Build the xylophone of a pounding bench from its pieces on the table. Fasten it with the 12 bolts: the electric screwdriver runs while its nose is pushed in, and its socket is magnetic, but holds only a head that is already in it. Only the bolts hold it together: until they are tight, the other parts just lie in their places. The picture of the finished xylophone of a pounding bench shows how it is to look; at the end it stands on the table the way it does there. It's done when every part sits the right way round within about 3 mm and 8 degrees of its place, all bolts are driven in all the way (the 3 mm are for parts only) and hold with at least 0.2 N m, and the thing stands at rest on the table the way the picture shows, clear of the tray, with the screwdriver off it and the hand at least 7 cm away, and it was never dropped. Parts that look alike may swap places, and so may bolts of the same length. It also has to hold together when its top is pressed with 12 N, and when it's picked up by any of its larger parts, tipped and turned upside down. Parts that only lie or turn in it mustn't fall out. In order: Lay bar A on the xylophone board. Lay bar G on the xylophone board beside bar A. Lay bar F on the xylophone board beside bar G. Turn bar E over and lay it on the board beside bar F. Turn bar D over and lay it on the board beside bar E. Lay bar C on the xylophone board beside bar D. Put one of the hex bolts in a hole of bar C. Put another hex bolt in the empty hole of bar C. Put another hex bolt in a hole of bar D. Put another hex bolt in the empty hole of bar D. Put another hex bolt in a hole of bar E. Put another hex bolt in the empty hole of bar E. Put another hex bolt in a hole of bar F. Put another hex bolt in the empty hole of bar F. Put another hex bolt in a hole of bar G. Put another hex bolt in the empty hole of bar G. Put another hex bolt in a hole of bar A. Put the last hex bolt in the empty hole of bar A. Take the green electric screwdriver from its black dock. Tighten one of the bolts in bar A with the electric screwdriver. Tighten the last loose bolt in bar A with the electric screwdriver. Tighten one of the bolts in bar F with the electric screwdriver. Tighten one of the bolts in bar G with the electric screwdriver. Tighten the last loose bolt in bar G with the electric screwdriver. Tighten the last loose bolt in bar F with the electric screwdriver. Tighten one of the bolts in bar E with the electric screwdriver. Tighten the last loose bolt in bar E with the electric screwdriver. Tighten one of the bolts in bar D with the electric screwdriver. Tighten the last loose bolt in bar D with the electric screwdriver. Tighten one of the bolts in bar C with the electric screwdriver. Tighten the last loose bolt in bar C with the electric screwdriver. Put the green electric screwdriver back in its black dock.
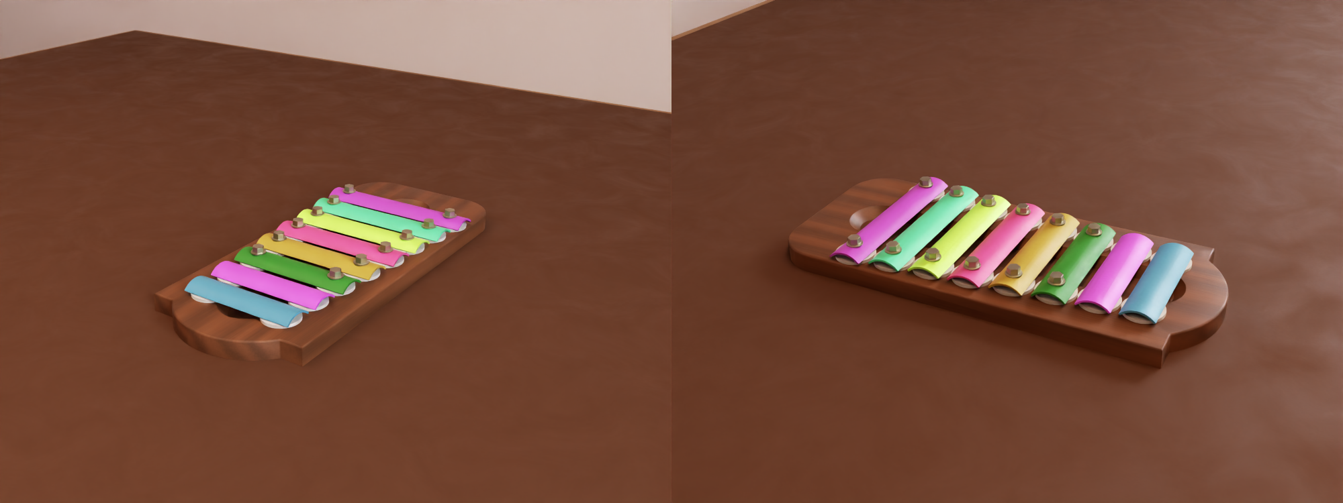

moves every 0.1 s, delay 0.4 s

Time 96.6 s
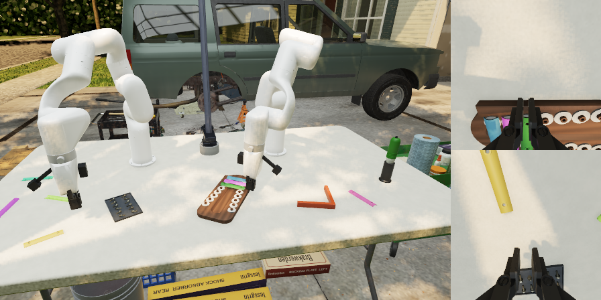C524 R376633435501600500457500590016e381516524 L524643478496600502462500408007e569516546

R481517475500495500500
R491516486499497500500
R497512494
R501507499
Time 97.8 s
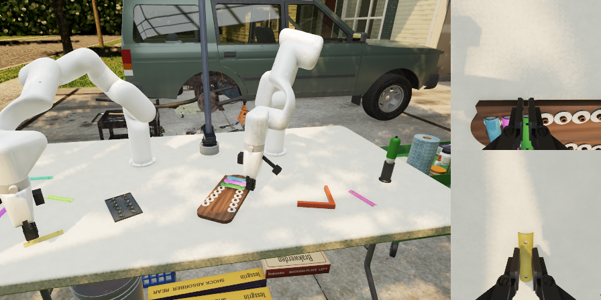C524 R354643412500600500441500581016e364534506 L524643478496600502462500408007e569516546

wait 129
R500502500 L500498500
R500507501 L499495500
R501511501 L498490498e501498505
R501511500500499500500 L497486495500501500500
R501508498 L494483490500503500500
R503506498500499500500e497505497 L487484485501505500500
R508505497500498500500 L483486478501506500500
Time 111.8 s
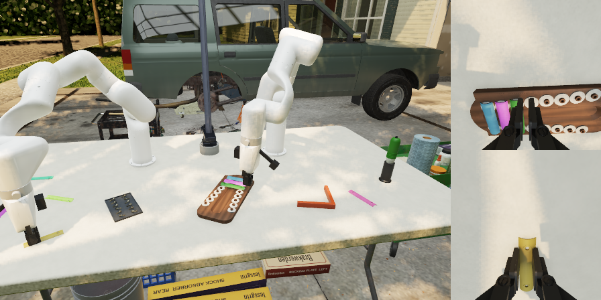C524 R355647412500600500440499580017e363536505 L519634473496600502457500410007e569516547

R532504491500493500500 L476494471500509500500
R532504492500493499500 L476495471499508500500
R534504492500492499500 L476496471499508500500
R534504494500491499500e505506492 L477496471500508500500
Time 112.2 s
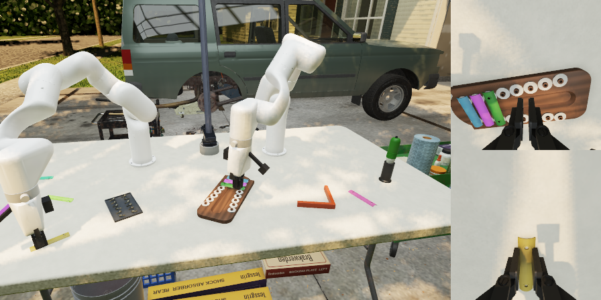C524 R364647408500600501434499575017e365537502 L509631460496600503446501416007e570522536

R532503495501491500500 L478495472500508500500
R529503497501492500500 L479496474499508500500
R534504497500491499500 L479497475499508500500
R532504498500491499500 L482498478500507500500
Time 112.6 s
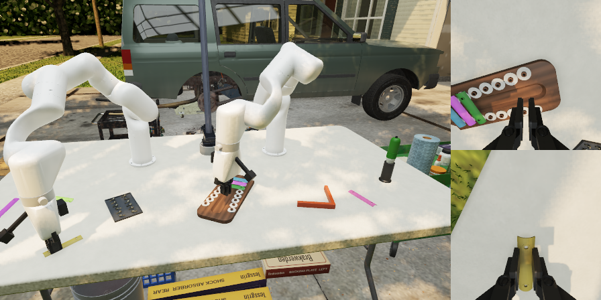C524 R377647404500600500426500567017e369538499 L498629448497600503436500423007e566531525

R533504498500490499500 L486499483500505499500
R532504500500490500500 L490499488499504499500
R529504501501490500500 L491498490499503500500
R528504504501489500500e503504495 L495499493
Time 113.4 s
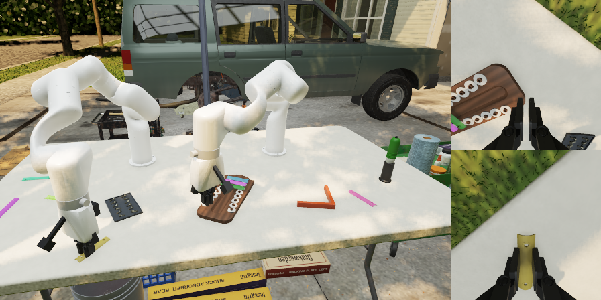C524 R401647400499600500410499544017e376540493 L485626431497600504423501436007e552547512

R526503516501489499500
R523503518501488499500
R522503520500488500500
R520503522500489500500
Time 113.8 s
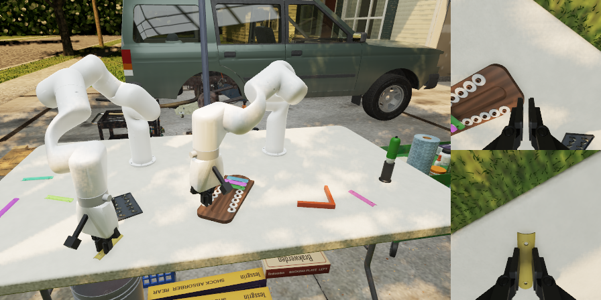C524 R413647404499600500404499528017e378540493 L484627431498600504424500436007e551548512

R516503523501489500500
R514503525501489500500
R514503525501490500500e497494507
R514504526501490499500
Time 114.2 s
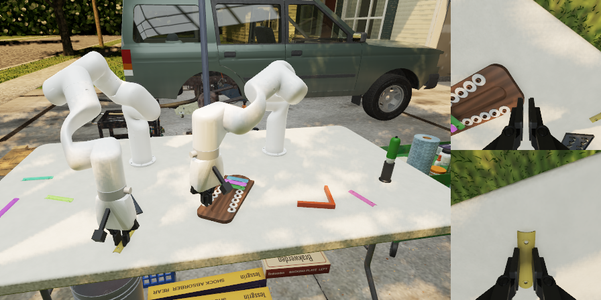C524 R423647411499600500401499511017e380537494 L485626431498600504424500436007e551548512

R512503525501490499500
R511504525501490500500
R512504525501491500500
R510504524501491500500
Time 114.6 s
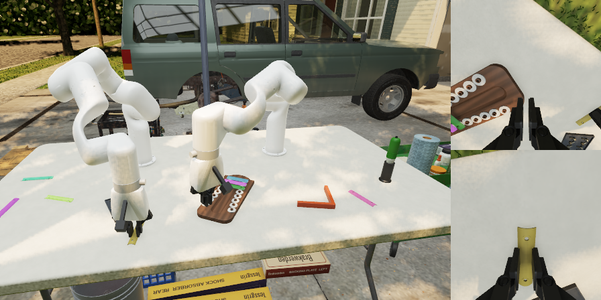C524 R430647421499600500400499495017e380533497 L484626431498600504424500436007e551548512

R510504526501491500500
R508504526501492500500
R508504527501491500500
R507504527502492500500
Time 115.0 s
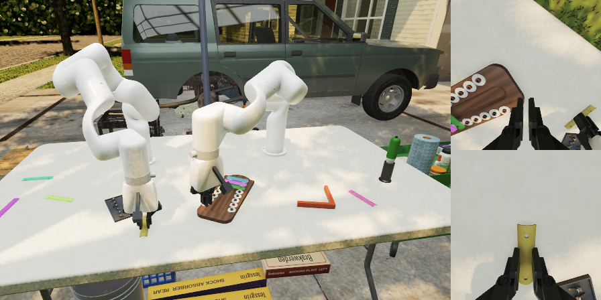C524 R435647430499600499402499481017e381530501 L484627431498600504424500436007e551548512

R507504528502492500500
R506504526501492500500e498495508
R505503527501492500500
R504503525501493500500
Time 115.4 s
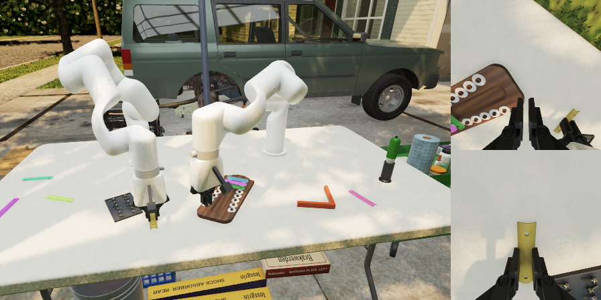C524 R439647440499600499405499468017e382526505 L485627431498600504424500436007e551548512

R504503526501493500500
R503503526501493500500
R502503526501493500500
R503503525501493500500
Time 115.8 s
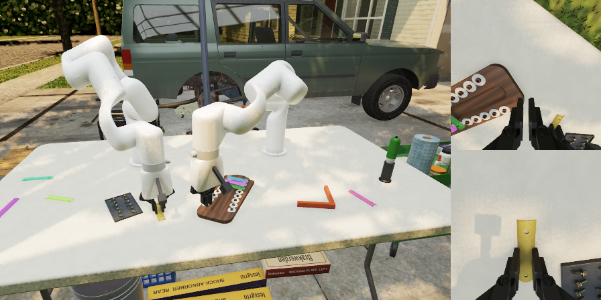C524 R441647451499600499409499458017e382523509 L485627431498600504424500436007e551548512

R503503525502494500500
R503503525502494500500e499497508
R502503525501494500500
R502502524501494500500
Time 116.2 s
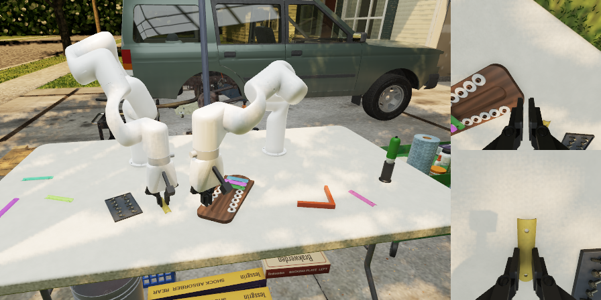C524 R443647461499600499414499448017e384520514 L484627431498600504424500436007e551548512

R500501519501495500500
R499501515501496500500
R499502513501497500500
R498502509501498500500
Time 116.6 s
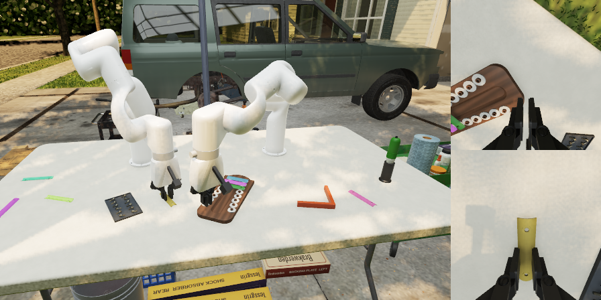C524 R445647471499600499420499440017e385517519 L484627431498600504424500436007e551548512

R498502505
hold
hold
hold
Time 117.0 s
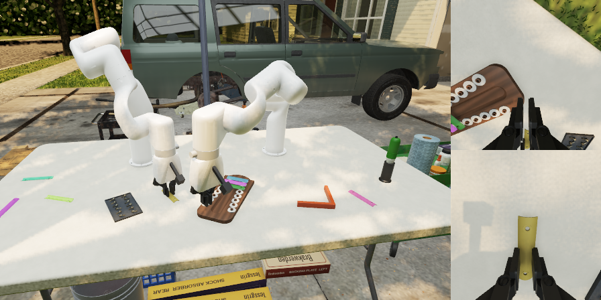C524 R445647476500600500423500436017e385516522 L485627431498600504424500436007e551548512

R499501503
hold
hold
hold
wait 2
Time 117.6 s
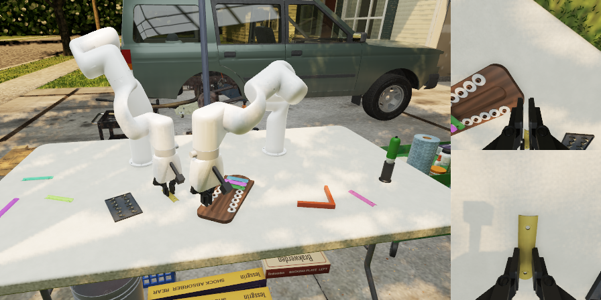C524 R445647477500600500423500436017e385516523 L484627431498600504424500436007e551548512

hold
hold
hold
hold
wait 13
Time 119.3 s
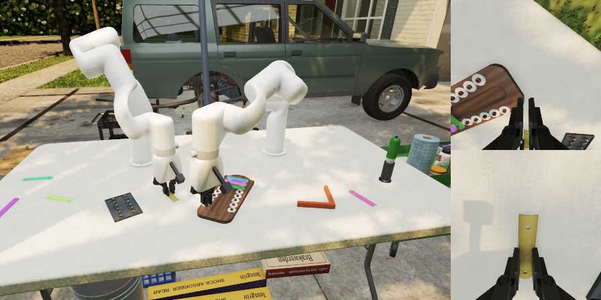C524 R445647477500600500423500436016e385515523 L485627431498600504424500436007e551548512

R499500500500500500505
R500495500 L499500501
R500490500500497500500 L498500502
R500488500500491500500 L497500502500501500500e502502499
R499489502500486500508 L498500502500501500523
R498493503500484500500 L499501501
R498497503500482500500 L498500501
R498499503500482500500 L497500503
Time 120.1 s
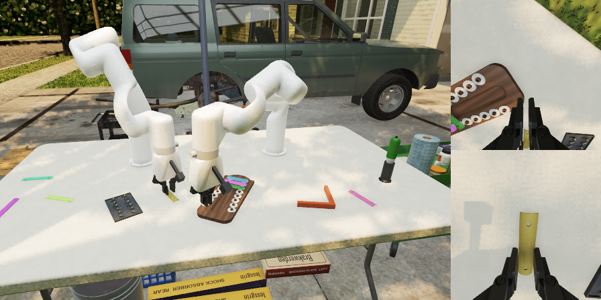C524 R445645477500600500425500434022e383515525 L484627431498600504424500436007e551548512

R498499503500482500500 L497501504
R498500503500482501500 L495500504
R498500502500482500500 L494501505
R498500502500482500500 L494502507
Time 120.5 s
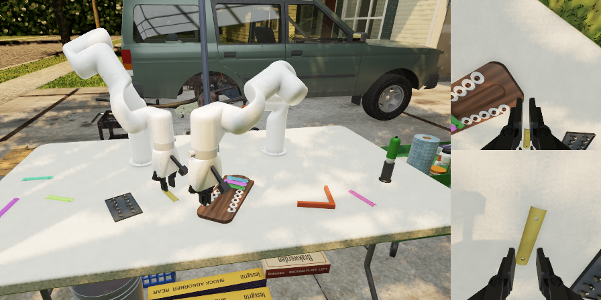C524 R444642478500600500443500418030e375517526 L483627432498600504423500436013e552548512

R498500502500482500500 L494502507
R498499503499482500500 L493502508
R498499503499483500500 L492502509500501500500
R499499503500482500500 L492502509
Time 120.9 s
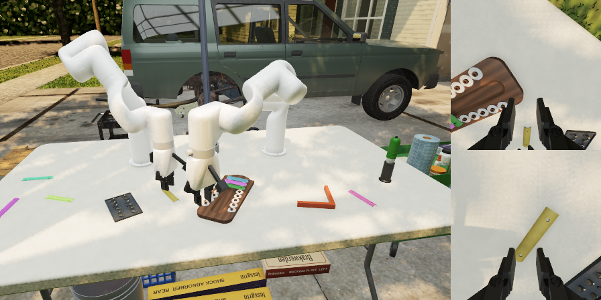C524 R443642479500600499468499405030e370520525 L481627434498600503423500436030e551548512

R498499502500482501500 L492502509
R497500502500482501500 L491502510
R497500503500482500500 L491503510
R497500503500482500500 L492502509500501500500
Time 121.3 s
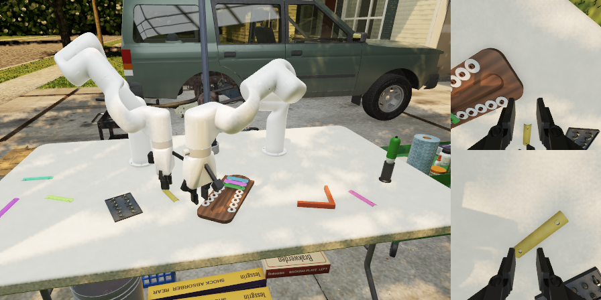C524 R443641481501600498495499400030e366522525 L478628437498600504423501437030e551547513

R499500503499482500500 L492502509
R499500504499482500500 L490503509
R498500504500482500500 L489503509
R498500503500482500500 L491503510
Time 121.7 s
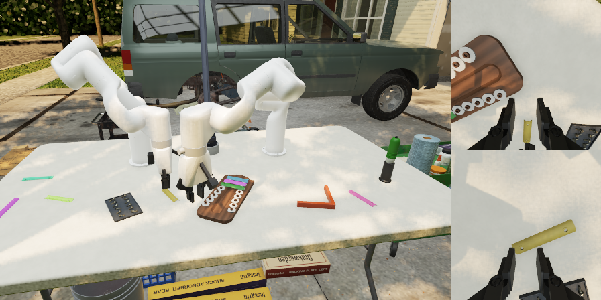C524 R441641482501600499523499403030e361525524 L474629442498600504422501437030e550545514

R498500503500483501500 L493503510500501500500
R498500502499482501500 L493502509
R499500502499482500500 L492502510
R498500503500482500500 L491503510
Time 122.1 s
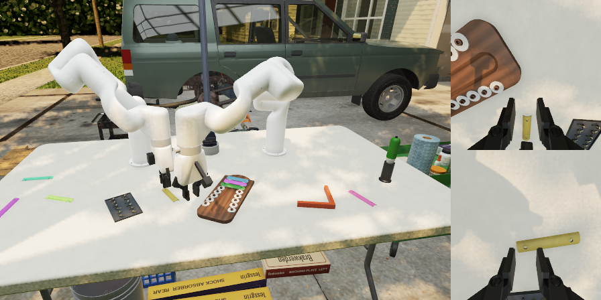C524 R441641483501600498550498413030e357528524 L470630446498600504422501438030e548545515

R498500503500482500500 L491503509
R498500503499483500500 L492504509e500502499
R497500503499482501500 L493504510500501501500
R497500503500482501500 L493505509
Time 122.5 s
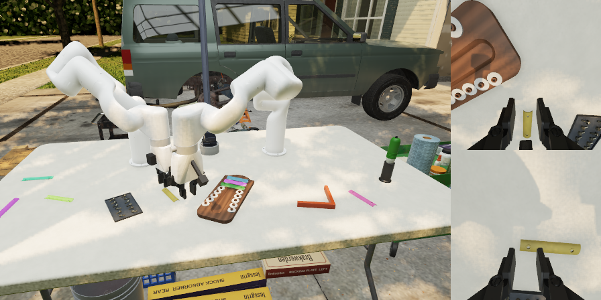C524 R440641484501600497571497430030e354531524 L467631450498600504421501438030e547544516

R497500503500482500500 L492504508
R498500503500482500500 L493506508
R498500503499482501500 L494508507
R498500503499483501500 L494507505
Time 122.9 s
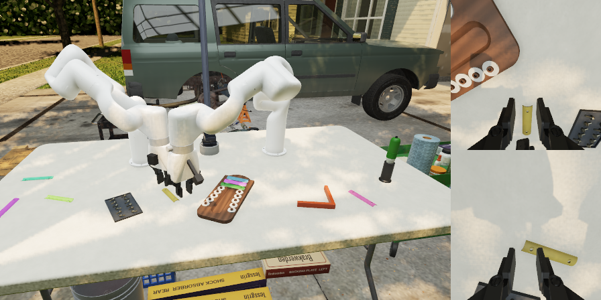C524 R439641486502600497588497453030e350534525 L463633454498600504421500439030e547544516

R498500503500482500500 L494508505500501500500
R498500503500482500500 L496509504
R498500503499483501500 L497509502
R498501504499482501500 L497507502
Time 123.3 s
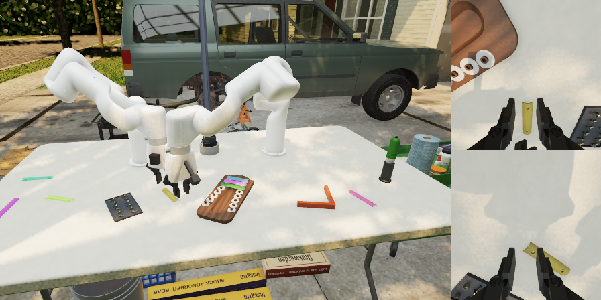C524 R438641487502600497598497479030e347537526 L460636458497600504421500439030e546544516

R497501504499482500500 L498507502
R497501503500482500500 L500506501
R498500502500482501500 L500507501
R497500503499482501500 L500506500
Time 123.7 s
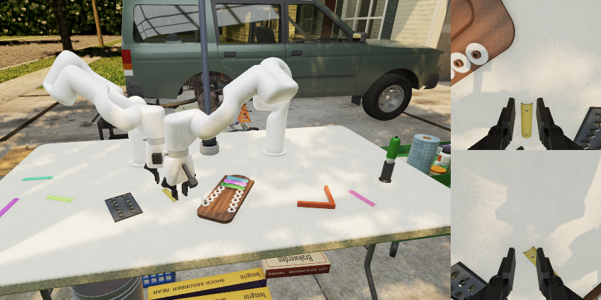C524 R437641489502600497600498507030e344540526 L458639459497600504420500440030e544546515

R497501503499482500500 L500505500
R498502503499483500500 L500503500
R498504502500485501500 L501503500
R499506502500490501500
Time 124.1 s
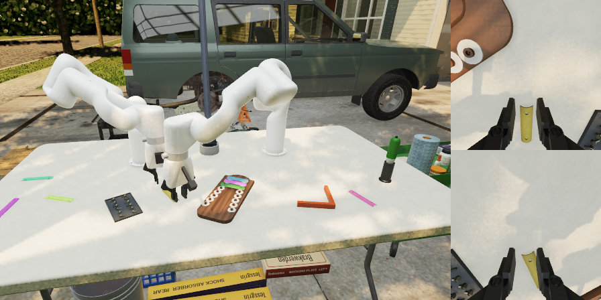C524 R436641490503600497594498534030e342543528 L458642460497600504420500440030e543547515

R500506501500496500500 L500501500
hold
hold
hold
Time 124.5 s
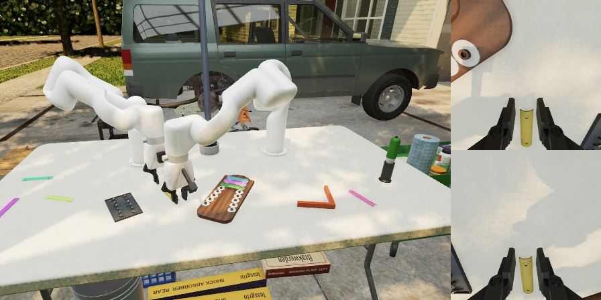C524 R435643491503600497582499558030e340545529 L458644460497600504420500440030e543547514

hold
hold
hold
hold
hold
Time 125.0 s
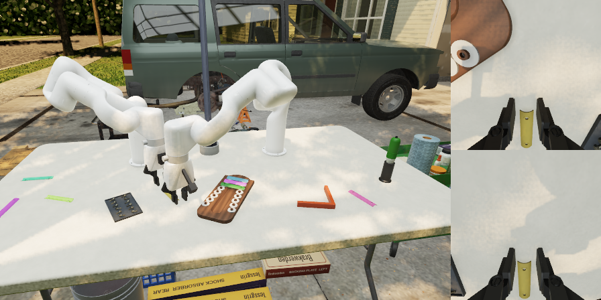C524 R435644492503600497580499561030e340545528 L458644460497600504420500440030e543548514

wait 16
R501501499500500500479 L500501500500500500479
R501504498 L499504501
R501506497 L499507502
R501506497 L499507502
R501506497 L499506501
R502504498 L498504502
R503501497 L498501502
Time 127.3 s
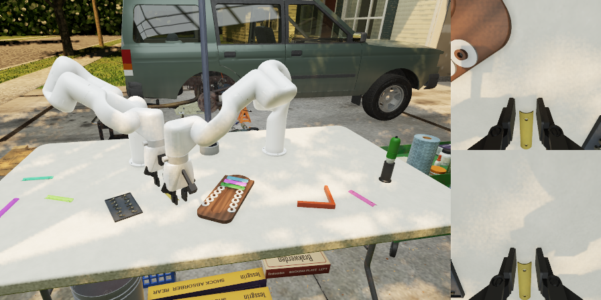C524 R435645491503600497580499561023e340545527 L458645460497600504420500440027e543548514

R503500496 L497500503
R503500496 L497500504
R503500496 L497500504
R503499495 L496500505
